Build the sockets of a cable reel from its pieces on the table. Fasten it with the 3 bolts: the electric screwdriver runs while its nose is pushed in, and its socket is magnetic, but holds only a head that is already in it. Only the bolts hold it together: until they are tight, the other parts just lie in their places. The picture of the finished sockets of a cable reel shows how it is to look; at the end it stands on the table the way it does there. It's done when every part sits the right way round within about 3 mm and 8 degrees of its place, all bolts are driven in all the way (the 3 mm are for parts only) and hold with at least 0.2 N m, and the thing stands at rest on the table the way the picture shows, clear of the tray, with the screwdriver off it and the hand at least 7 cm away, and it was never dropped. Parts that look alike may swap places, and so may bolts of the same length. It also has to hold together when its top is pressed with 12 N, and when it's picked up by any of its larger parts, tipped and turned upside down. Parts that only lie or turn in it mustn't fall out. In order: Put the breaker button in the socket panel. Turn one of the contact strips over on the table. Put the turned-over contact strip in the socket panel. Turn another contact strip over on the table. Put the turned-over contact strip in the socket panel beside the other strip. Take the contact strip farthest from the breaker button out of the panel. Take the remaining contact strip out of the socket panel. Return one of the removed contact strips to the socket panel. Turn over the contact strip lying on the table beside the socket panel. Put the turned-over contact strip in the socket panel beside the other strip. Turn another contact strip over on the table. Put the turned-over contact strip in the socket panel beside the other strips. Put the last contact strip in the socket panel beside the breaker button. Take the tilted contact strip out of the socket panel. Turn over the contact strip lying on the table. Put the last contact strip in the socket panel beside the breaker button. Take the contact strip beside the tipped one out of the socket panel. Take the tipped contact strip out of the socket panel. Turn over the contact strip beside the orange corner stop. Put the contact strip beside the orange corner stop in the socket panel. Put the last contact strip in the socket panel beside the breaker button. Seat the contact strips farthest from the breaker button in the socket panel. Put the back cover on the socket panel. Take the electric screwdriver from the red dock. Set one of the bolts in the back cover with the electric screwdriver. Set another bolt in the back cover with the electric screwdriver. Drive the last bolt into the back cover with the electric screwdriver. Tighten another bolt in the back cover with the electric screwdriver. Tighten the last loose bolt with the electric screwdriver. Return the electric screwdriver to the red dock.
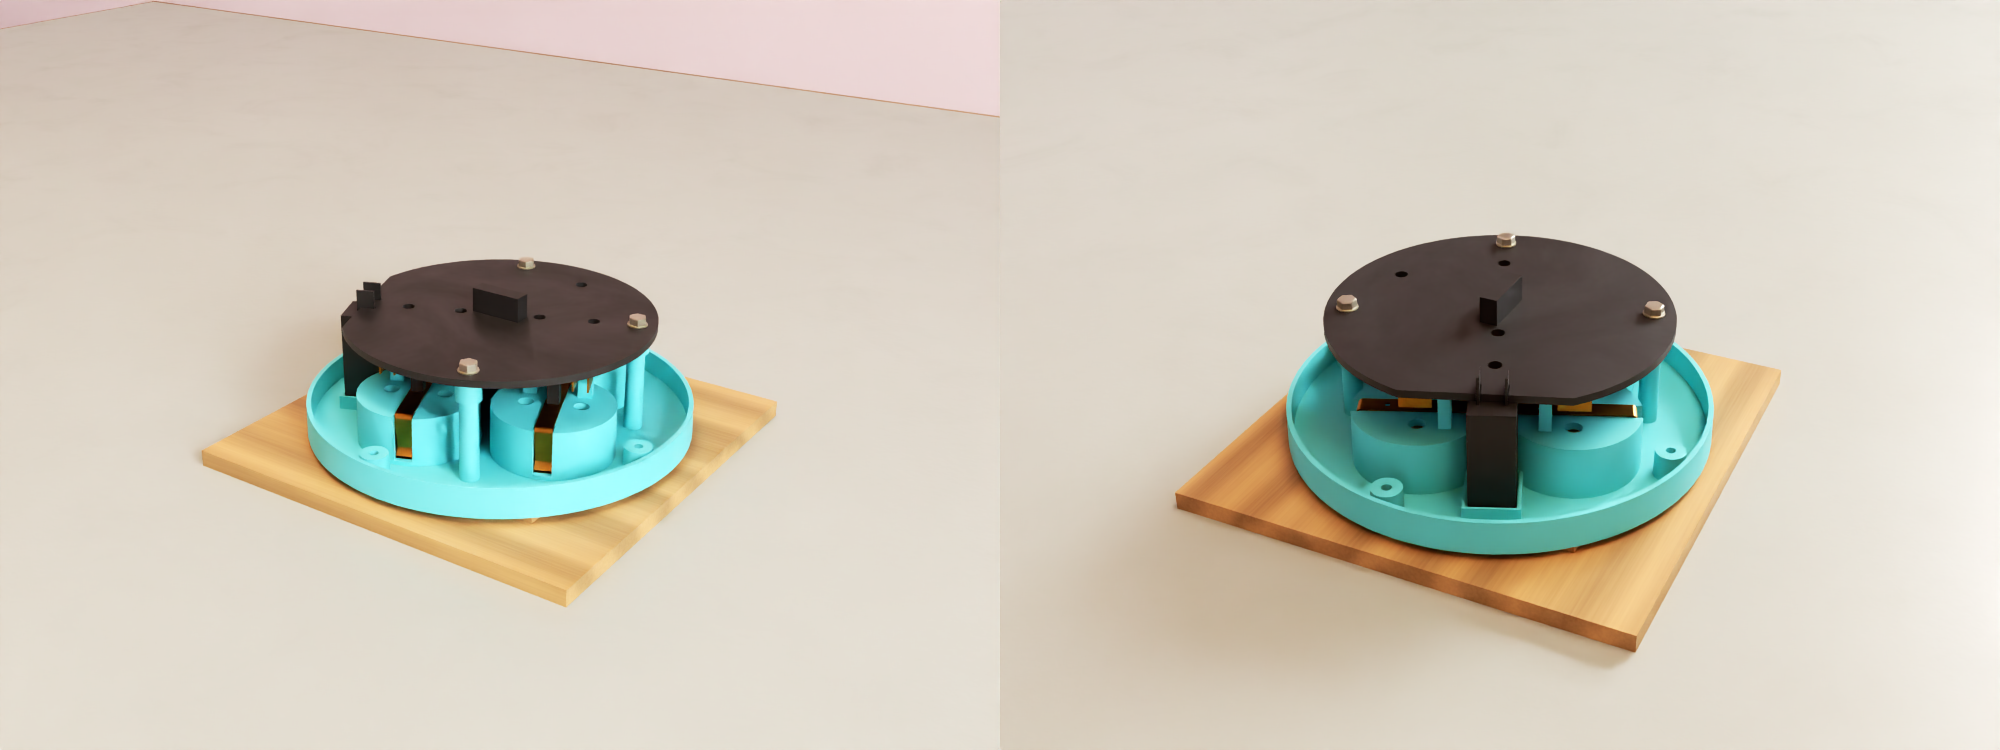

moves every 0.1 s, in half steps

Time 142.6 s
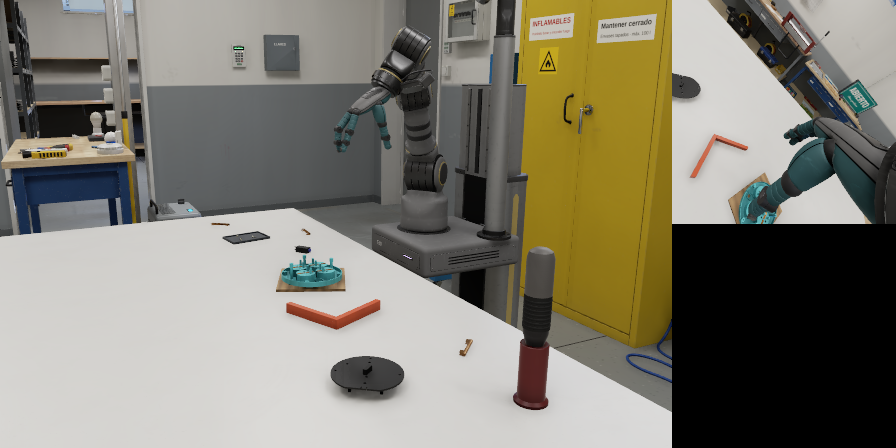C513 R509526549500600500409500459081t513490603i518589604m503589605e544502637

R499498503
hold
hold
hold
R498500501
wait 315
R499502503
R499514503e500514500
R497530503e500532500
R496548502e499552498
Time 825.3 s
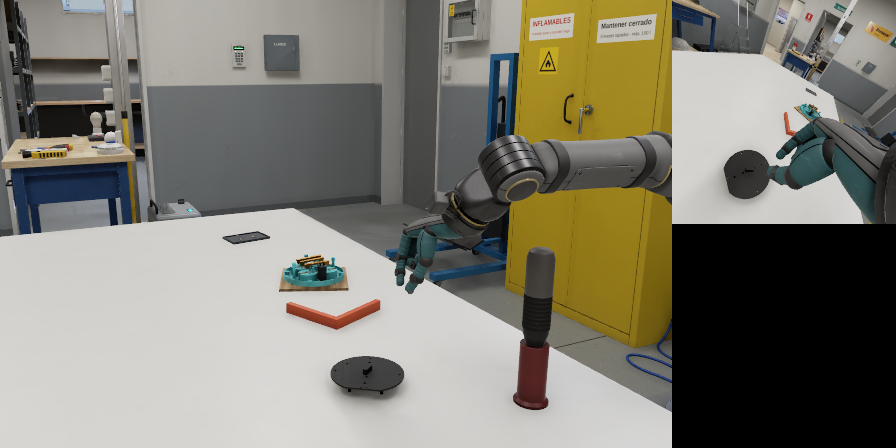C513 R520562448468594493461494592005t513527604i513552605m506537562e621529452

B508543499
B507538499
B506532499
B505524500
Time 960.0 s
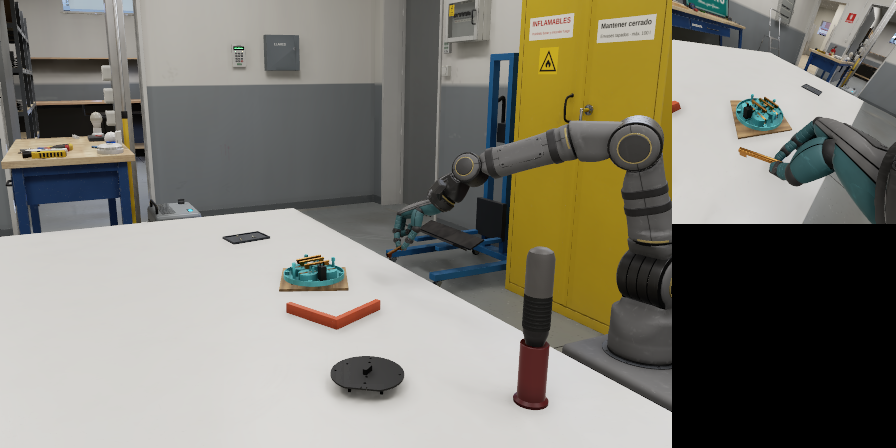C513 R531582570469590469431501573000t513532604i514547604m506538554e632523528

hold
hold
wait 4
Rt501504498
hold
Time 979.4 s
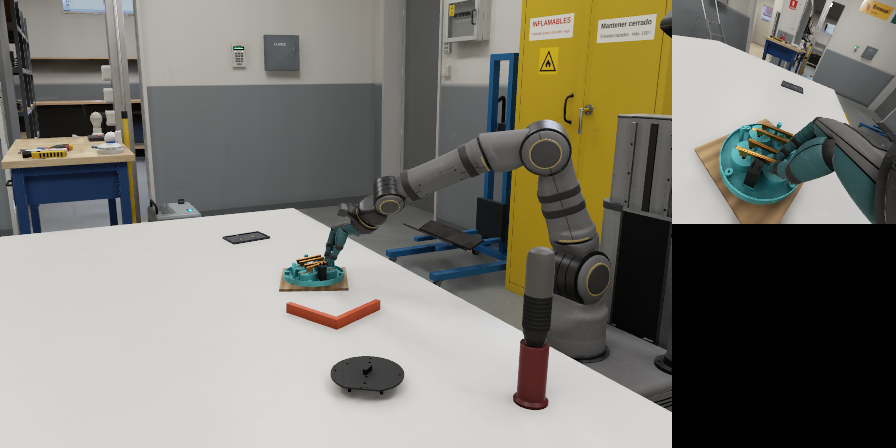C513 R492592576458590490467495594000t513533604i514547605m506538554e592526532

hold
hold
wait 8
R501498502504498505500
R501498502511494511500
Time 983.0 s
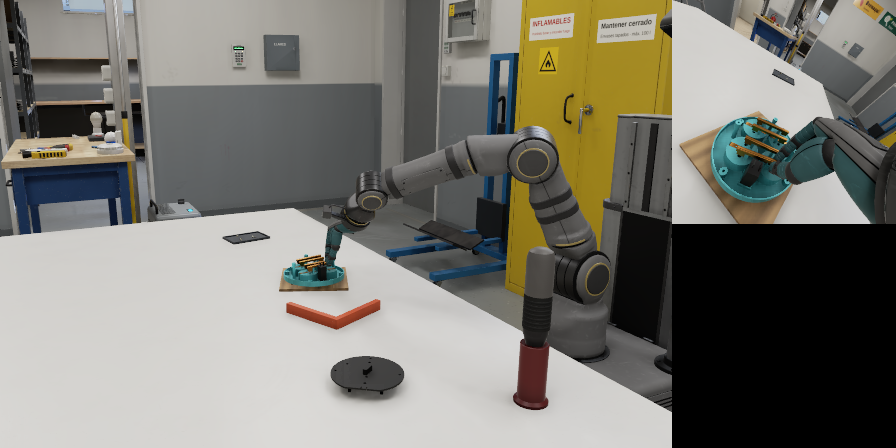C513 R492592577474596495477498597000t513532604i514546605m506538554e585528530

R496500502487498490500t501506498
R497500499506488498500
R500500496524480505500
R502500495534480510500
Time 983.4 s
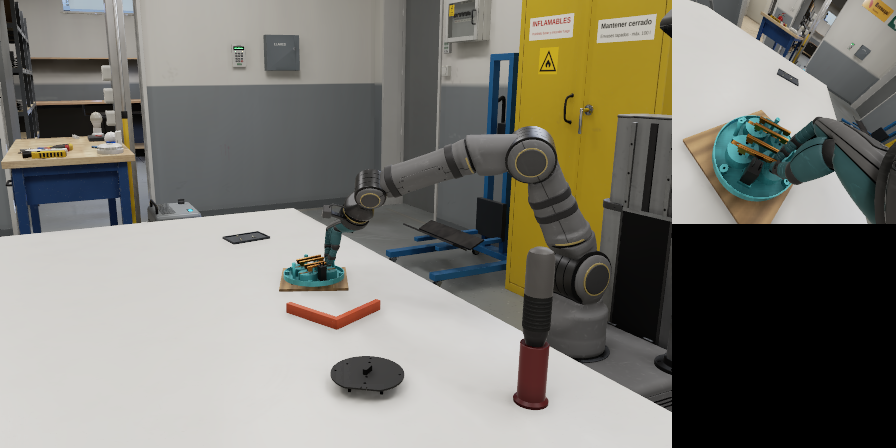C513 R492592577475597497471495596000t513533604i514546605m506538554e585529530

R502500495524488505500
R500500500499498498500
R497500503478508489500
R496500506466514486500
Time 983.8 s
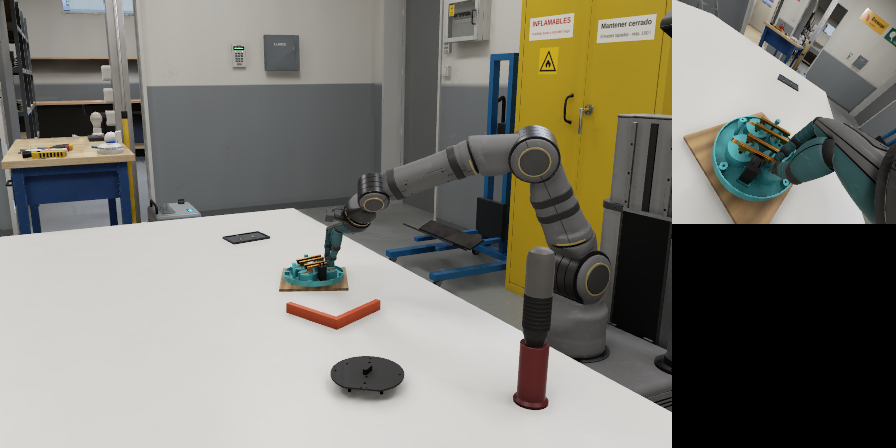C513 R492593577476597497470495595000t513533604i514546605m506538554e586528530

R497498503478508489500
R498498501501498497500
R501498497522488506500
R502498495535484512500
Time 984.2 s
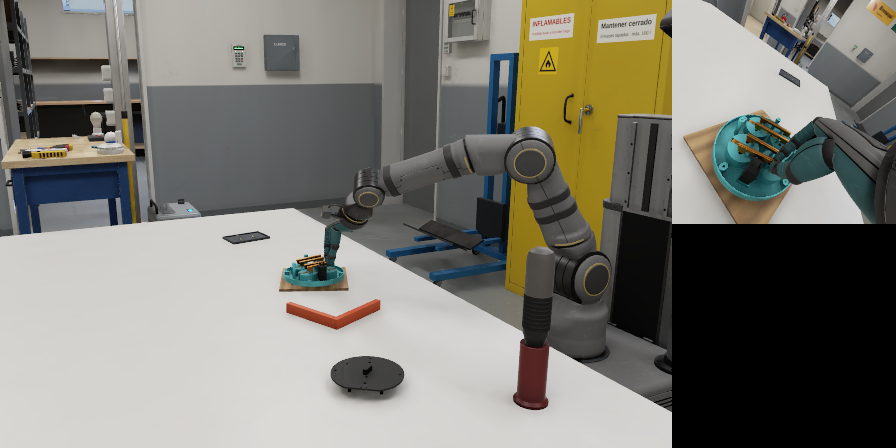C513 R492592577478597498469495595000t513533604i514546605m506538554e584529531

R503500497523488508500
R500500500499500498500
R500500504477510490500
R499500507464514486500
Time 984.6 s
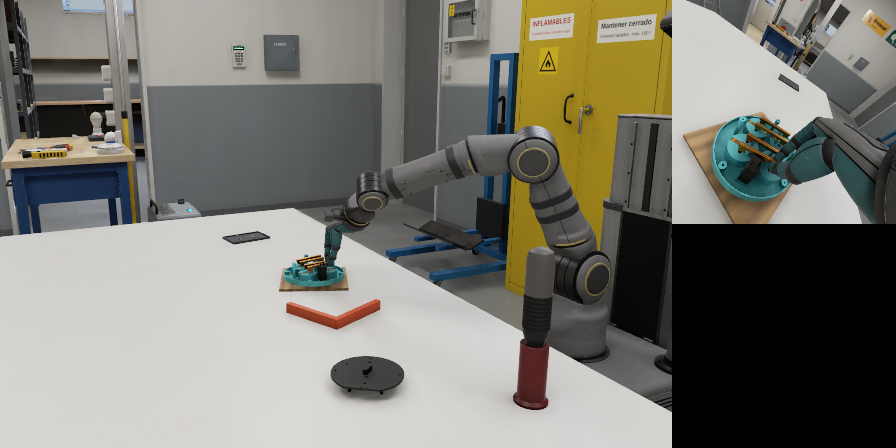C513 R492592577478598497469496595000t513533604i514546605m506538554e585528530

R500500504475508493500
R501502502500498504500
R501502497513492510500t501505498
hold
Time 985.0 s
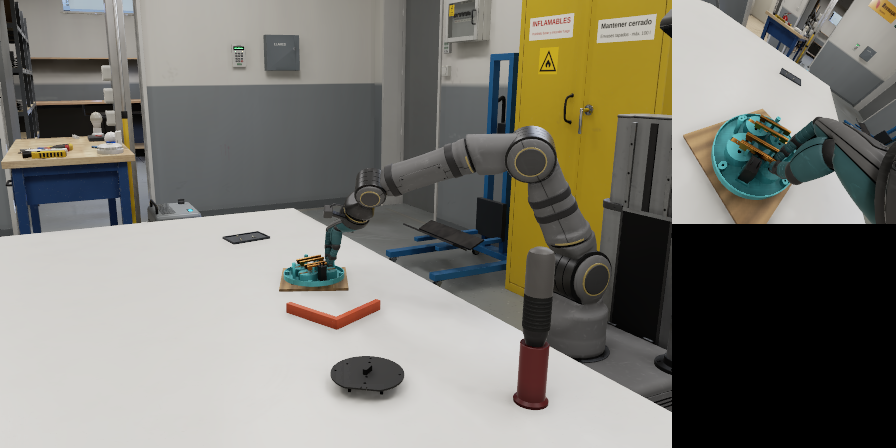C513 R492593577478597494469499595000t513533604i514546605m506538554e585528531

R501500497506496504500
R500500500
hold
hold
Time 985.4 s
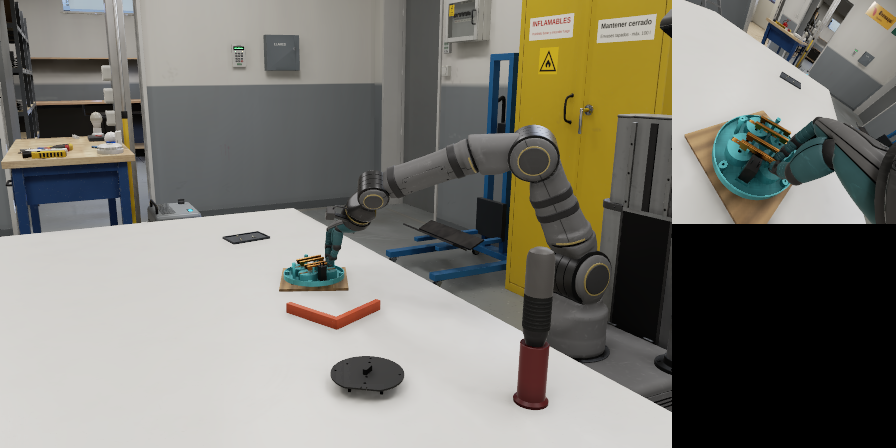C513 R492593577476597496468496595000t514533604i514546605m506538554e586528531

hold
hold
hold
hold
hold
hold
hold
hold
hold
hold
Ri501494498
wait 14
R498500501497500499500
R499498503490500496500
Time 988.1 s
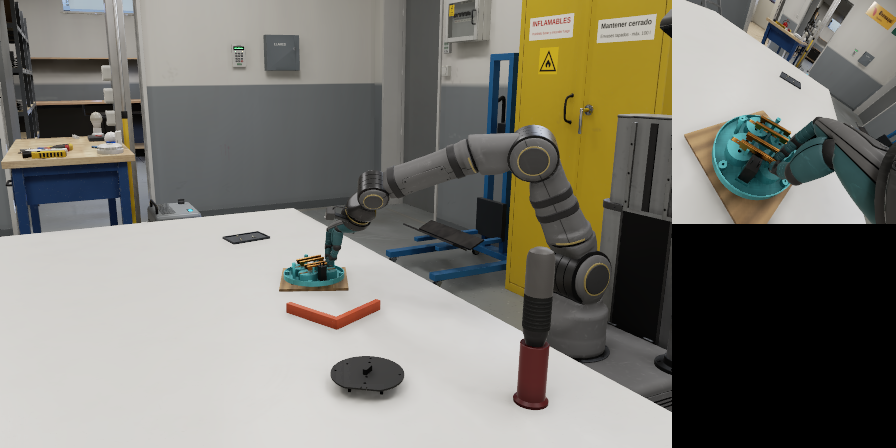C513 R492593577476597496468496595000t514533604i514546605m506538554e586528531

R498496501495500498500
R499492498510500504500
R501492497
R500492500497500499500
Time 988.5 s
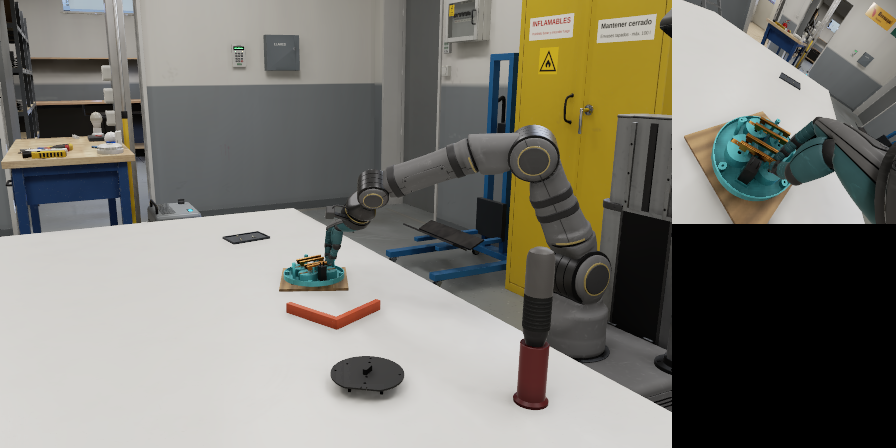C513 R492592577476597498468494594000t514533604i514546605m506538554e586528530

R499492503
R499492503502500499500
R499490498510500504500
R499490498505500502500
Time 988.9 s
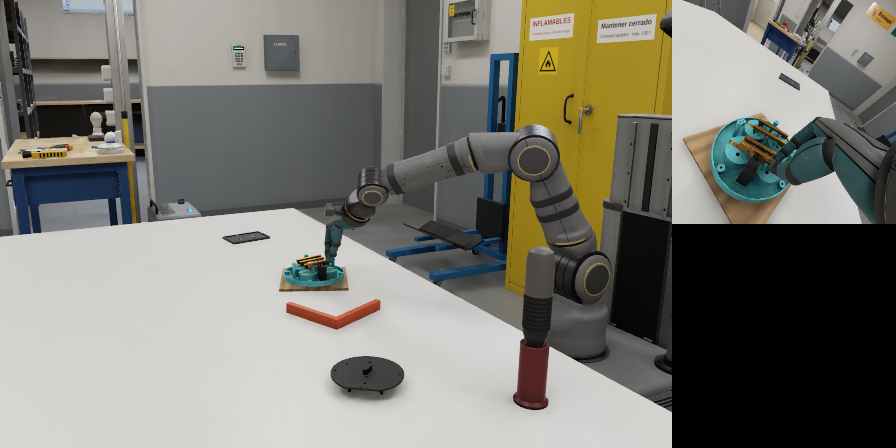C513 R492591577476597497468495595000t514533604i514546605m506538554e586528531

R498492501497500499500t500505499
R498496501
hold
hold
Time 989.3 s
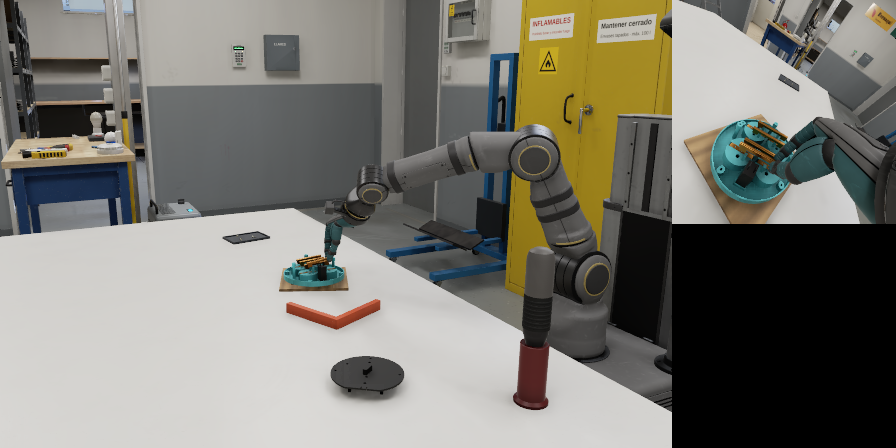C513 R492590577476597496468496595000t513532604i514546605m506538554e586528531

hold
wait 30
R500500500500498500500
R497506499500494496500
R497510497501490491500
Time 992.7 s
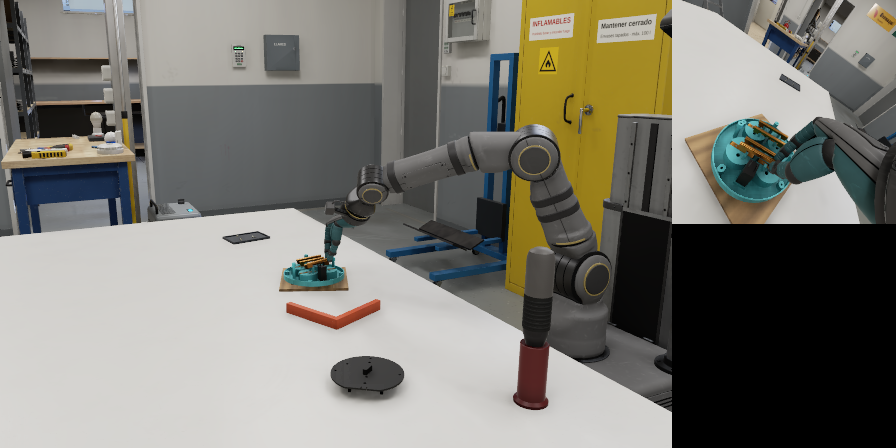C513 R492590577478597496466496594000t513532604i514546605m506538554e586528531

R495512498502492488500
R497510497504496488500t501506498
hold
Rt500506498
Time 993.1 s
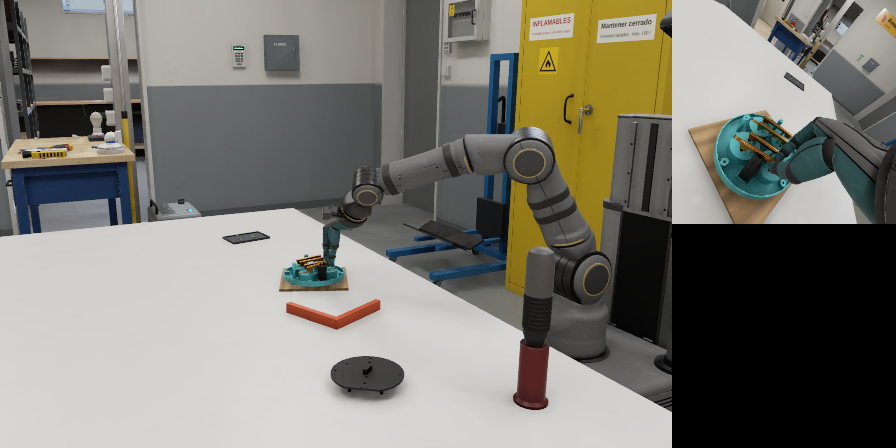C513 R491592577484599497464497593000t514533604i514546605m506538554e584529531

hold
hold
hold
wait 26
R500500500504496505500t501506498
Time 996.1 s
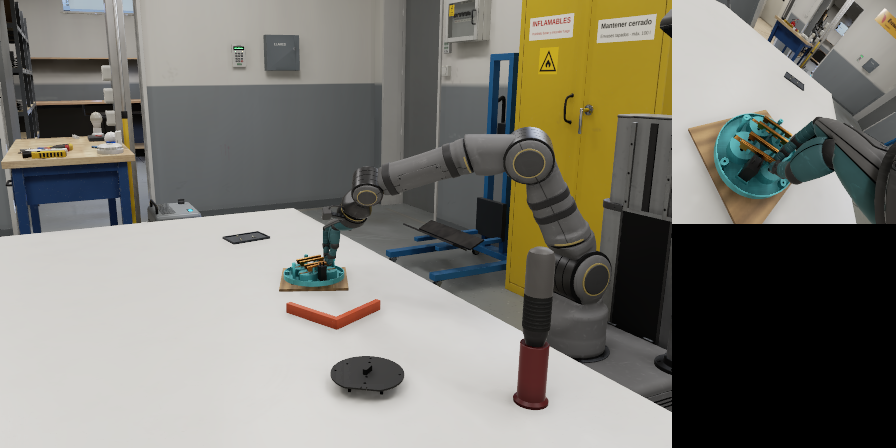C513 R491592577484599497464497593000t513533604i514546605m506538554e584529531

R502500499512492514500
R503500497523486519500
R502500495530484520500
R501502493534484514500
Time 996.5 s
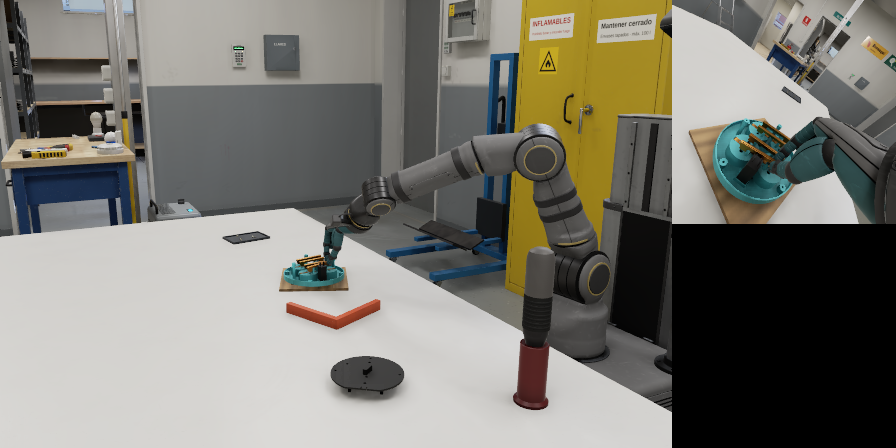C513 R492592577474596508458481589000t514533604i514546605m506538554e588527529

R501500493536484509500
R500500494531488502500
R498500496521494498500t500505498
R497500499511500495500
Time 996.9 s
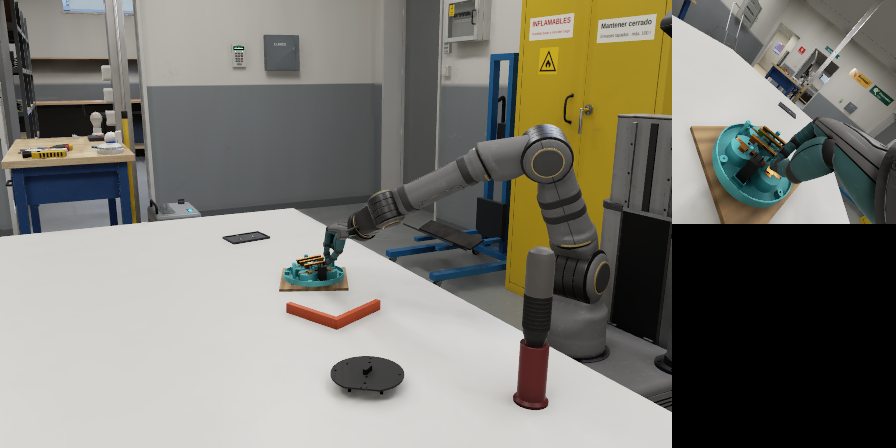C513 R492592576471593522453467582000t514535603i514544604m506538554e589527525

R500500500500500500500
hold
hold
R498500501498500501500
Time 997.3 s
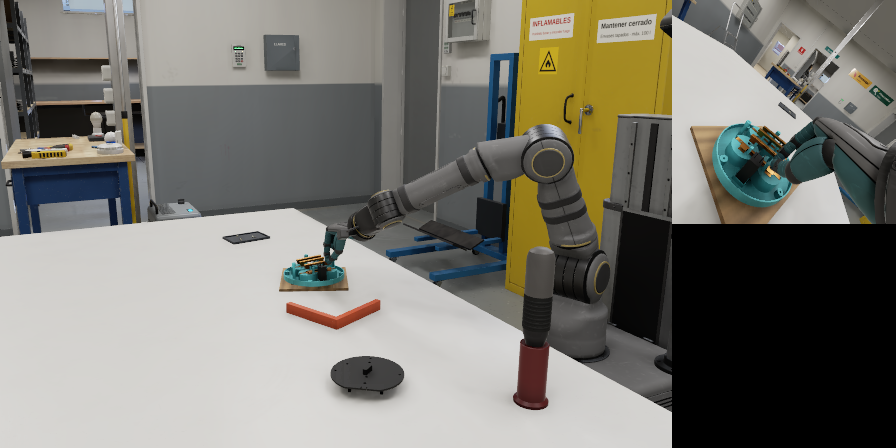C513 R492591576471593521453467582000t514535603i514544604m506538554e589527525

hold
hold
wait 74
R500496500i500497499
R503486501t499500500i499500500m500500502
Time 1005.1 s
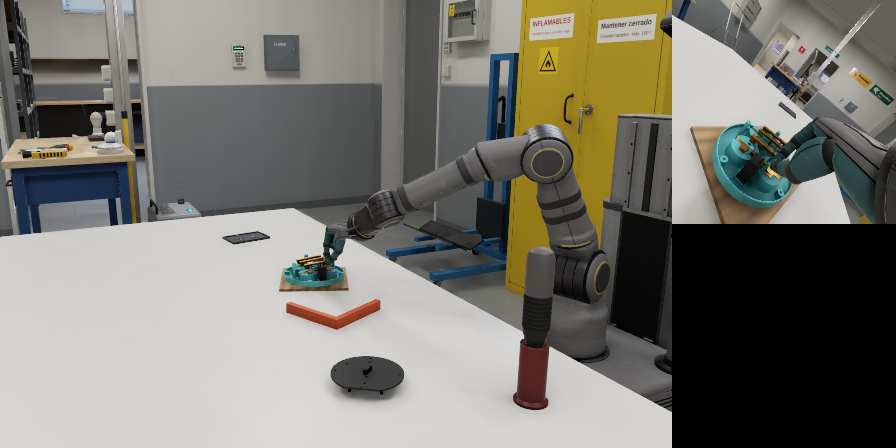C513 R491591576471593521453467582000t514535603i514544604m506538554e589527525

R502474499498500501500t499496501i499504501m500499506
R497466497496500500500t499494501i499505501m500498506
R491464493487502501500m500499505
R484462487477502501500
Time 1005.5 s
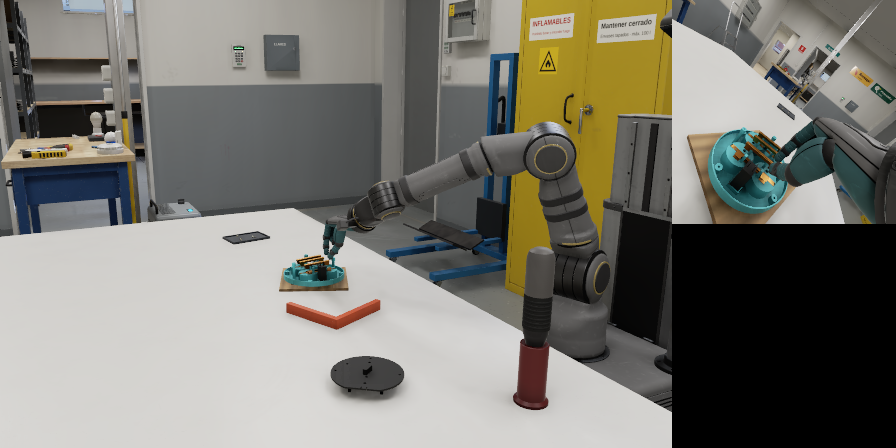C513 R491587575471594518454469583000t513530604i513548605m506536560e591526527

R477462481467504503500i500501500m500500502
R471460477461504505500
R471462475458504504500
R471466475458502504500
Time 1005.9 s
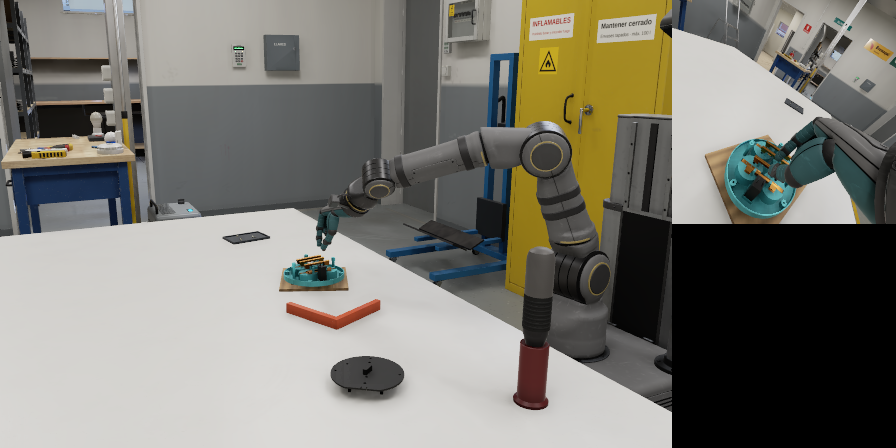C513 R487581571469595500456486589000t513529604i513549605m506536562e590526530

R474470478463502504500
R480476482471502503500
R486482486482502503500
R493490492490500502500
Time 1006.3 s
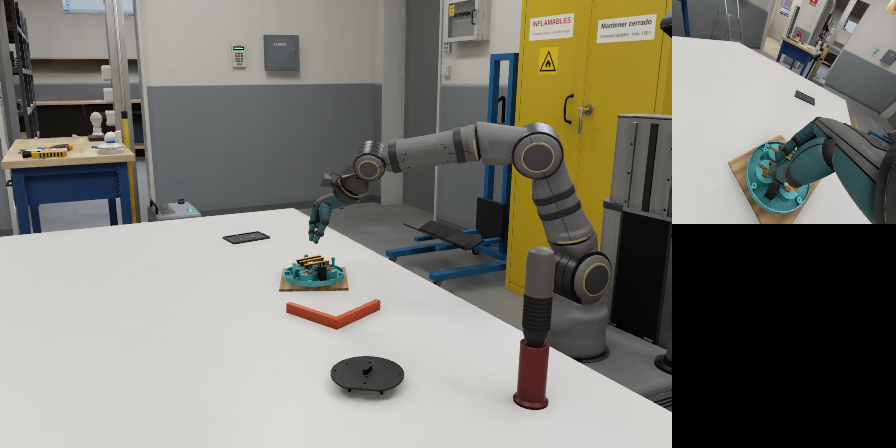C513 R484576568467593483458502591000t513529604i513549605m506536562e588527532

hold
R499500498
hold
hold
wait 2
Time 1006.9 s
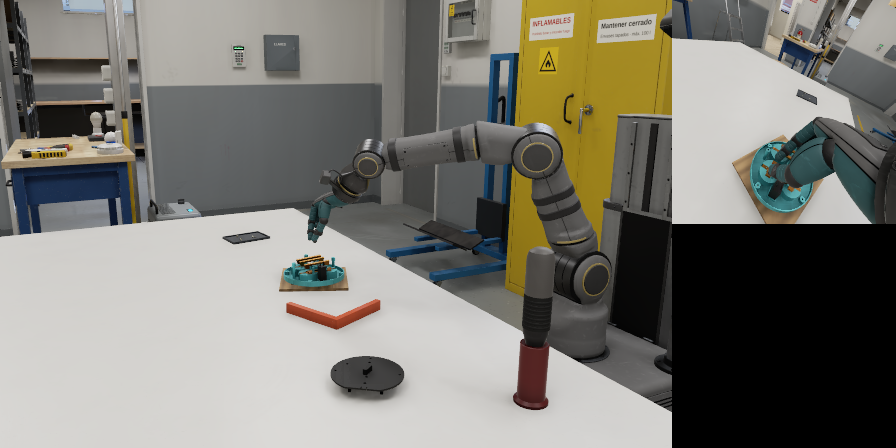C513 R483576567467593481457503590000t513529604i513549605m506536562e588527532

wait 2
B499498500
B493491500
B485480500
B478468499
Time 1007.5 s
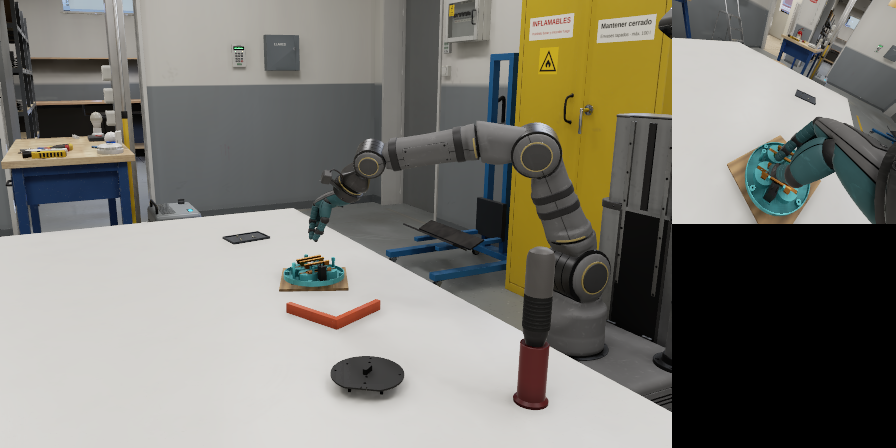C513 R484576571467593482457503590000t513529604i513549605m506536562e589527537

B472459499
B467452499
B464449499
B463448499
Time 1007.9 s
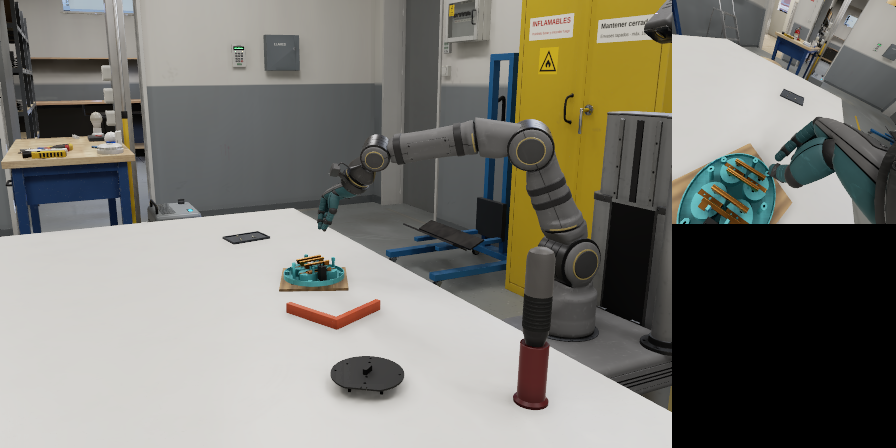C513 R489576595467593482458503591000t513529604i513549605m506536562e593527560

B464450499
B468455499
B474462499
B480472500
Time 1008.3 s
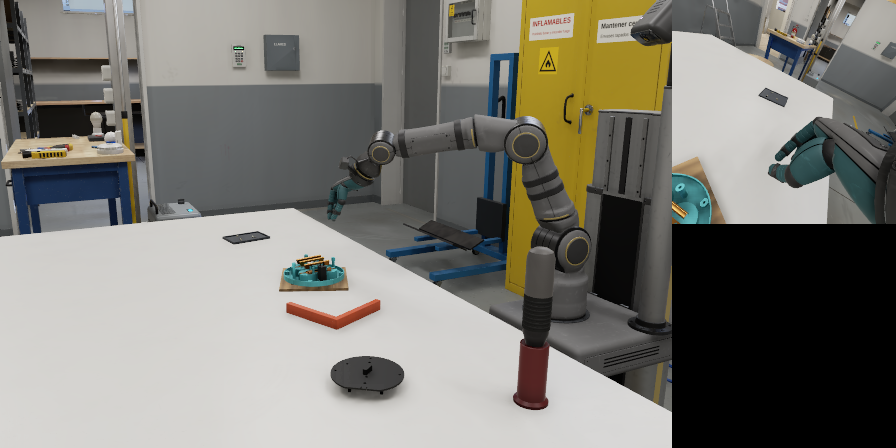C513 R494576618467592481458503591000t513529604i513549605m506536562e598527582

B488483500
hold
hold
hold
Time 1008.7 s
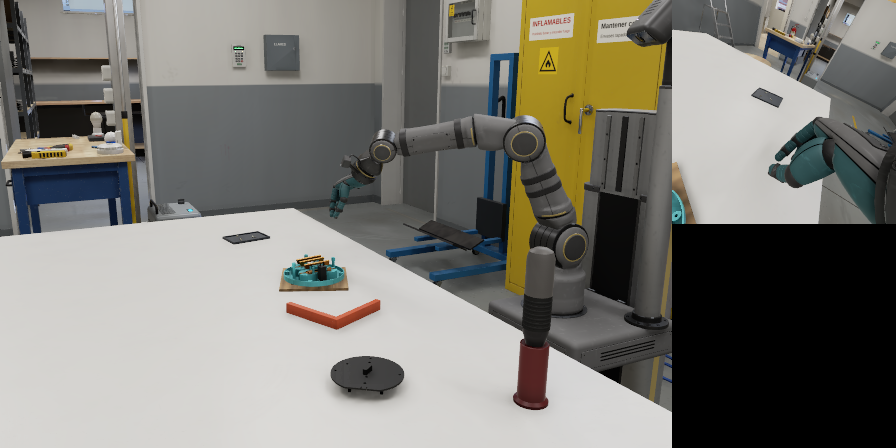C513 R495576623467593482458503591000t513529604i513549605m506536562e599527588

hold
hold
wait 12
R498502490
R497504476
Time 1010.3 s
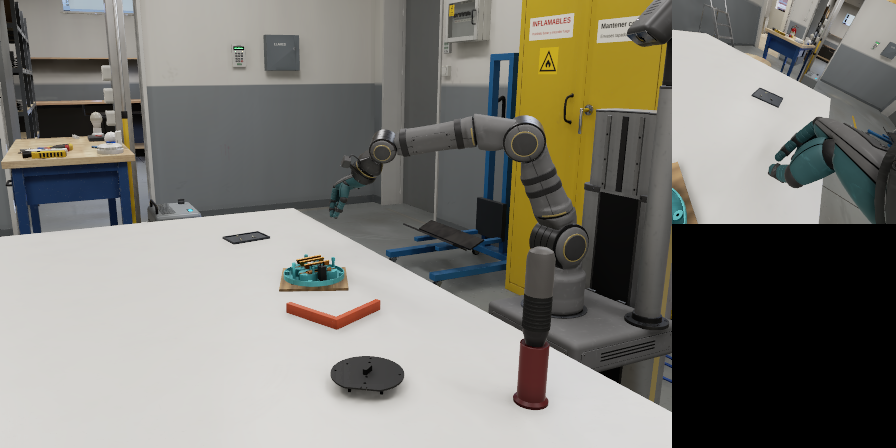C513 R495576622467593482458503591000t513529604i513549605m506536562e599527587

R494506453
R490508433
R486512413
R484516401
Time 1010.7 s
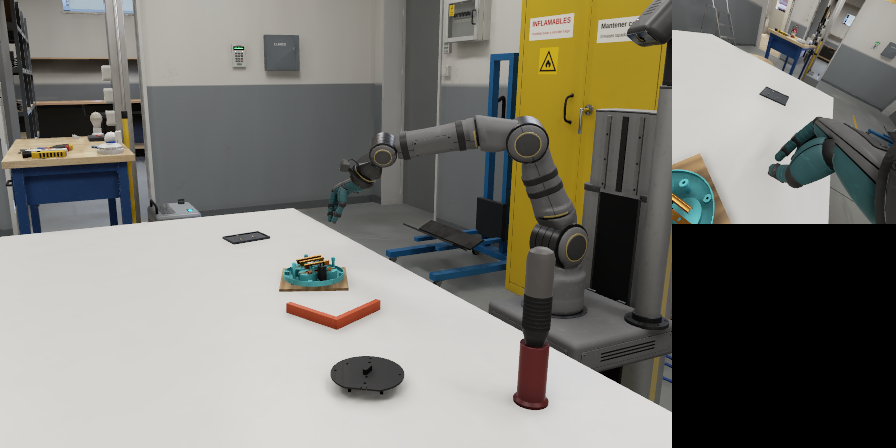C513 R493577613467593482458503591000t513529604i513549605m506536562e599527585

R483516390
R484516386
R486518387500498500500
R491520392
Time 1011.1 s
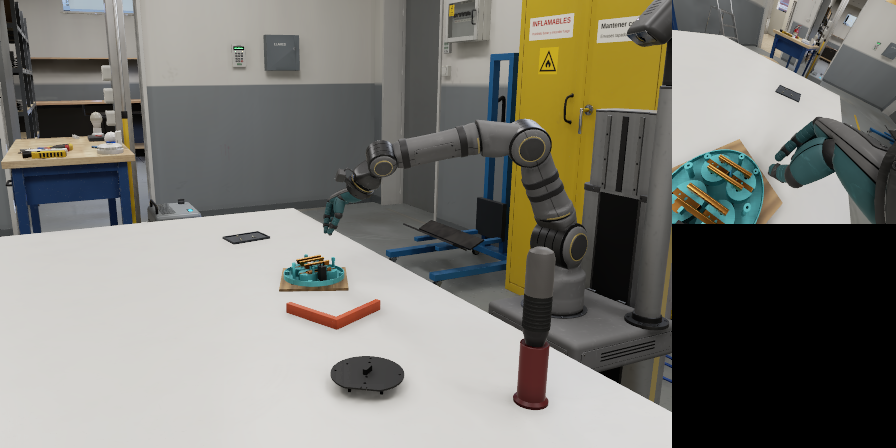C513 R491580594467593482458503591000t513529604i513549605m506536562e598529579

R492528411
R495538435
R496542463
R498536484
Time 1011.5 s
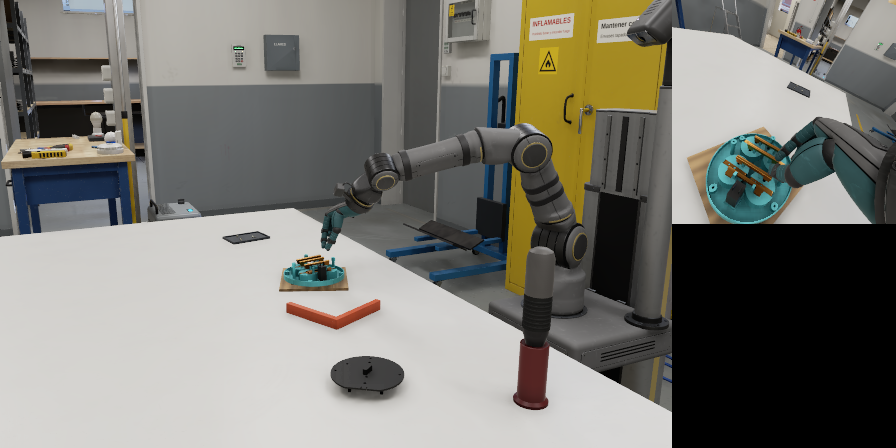C513 R490586582467593482457503590000t513529604i513549605m506536562e596531574

R498524494
hold
hold
hold
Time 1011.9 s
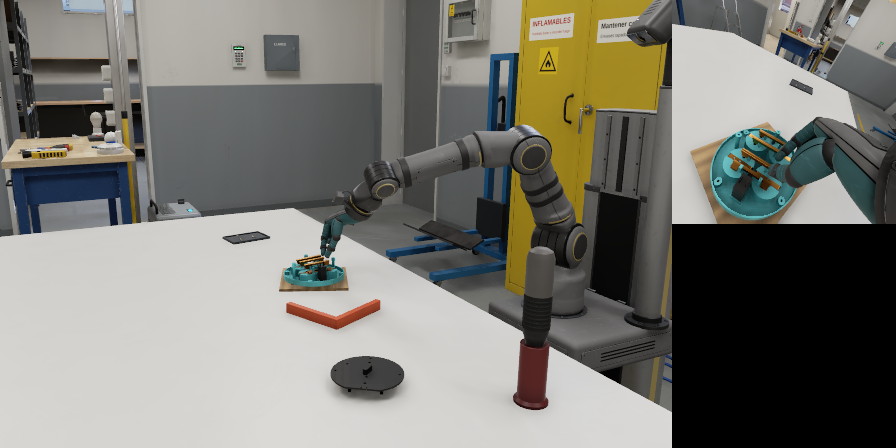C513 R490589581467593481457503590000t513529604i513549605m506536562e596531573

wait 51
R501502502
R503508503
R504514505500502500500
R504518505
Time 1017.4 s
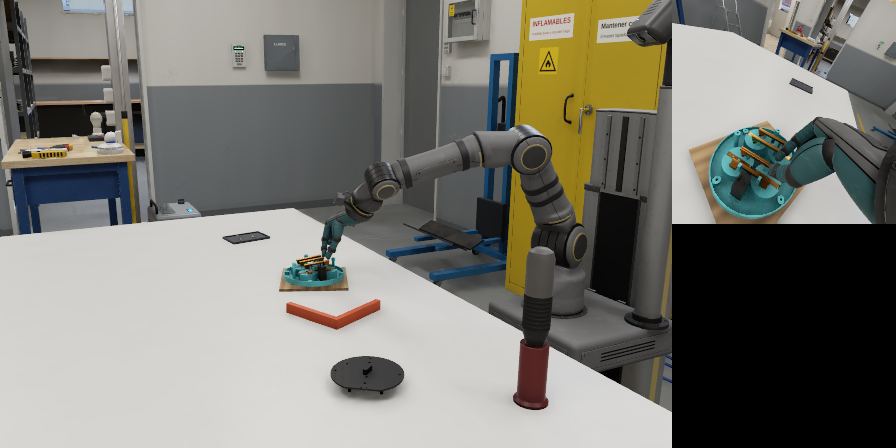C513 R490590581467593482457503590000t513529604i513549605m506536562e596531573

R502518504
R501518502
R501516502
R501516502
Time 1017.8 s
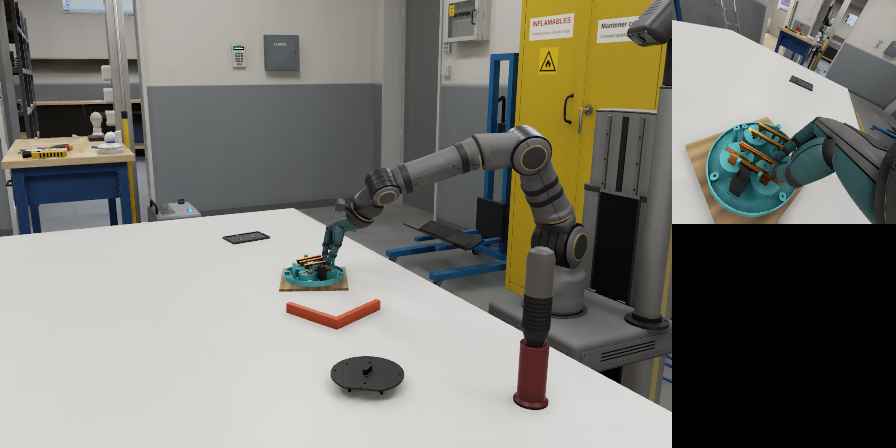C513 R491593582467593482458503591000t513529604i513549605m506536562e596532573

R498512501
hold
hold
hold
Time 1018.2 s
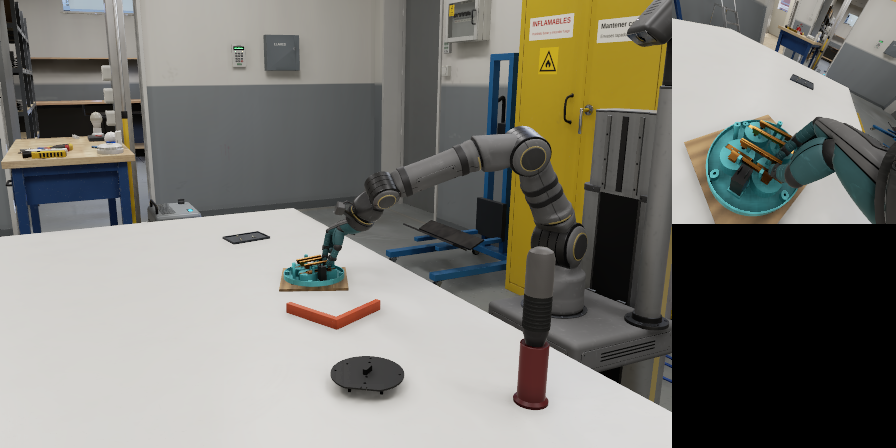C513 R491595582467593482458503591000t513529604i513549605m506536562e595532572

R501500502
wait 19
Rt500503500i500496500
Rt500504500
Ri500495500
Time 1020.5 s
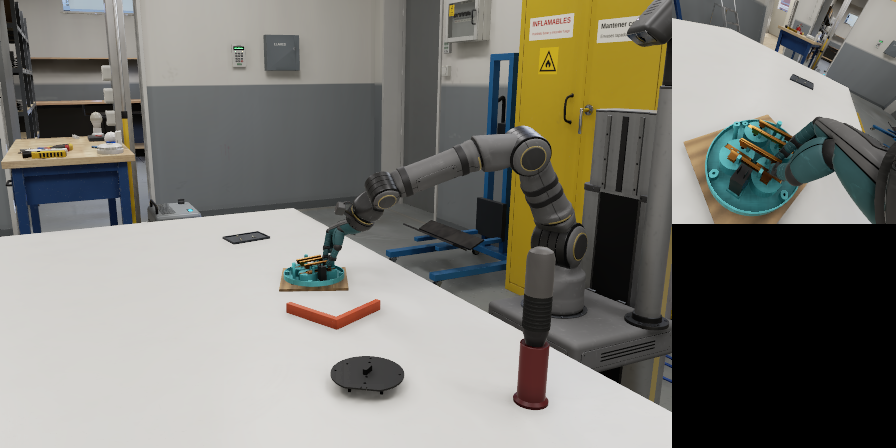C513 R491595582467593482458503591000t512531604i513547606m506536562e595532572

Rt500501500i500498500
Rt501504498i501494497m500501499
Rt501506498i501493497m500500497
Rt501508498i501493498
